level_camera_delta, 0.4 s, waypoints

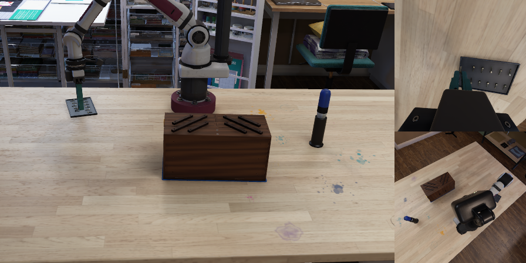R -385 769 1573, 6 99 -13, -35 14 93, 6. Camera 808, 2 48 88, 100 -4 0

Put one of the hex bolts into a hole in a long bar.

R607428414485515465494
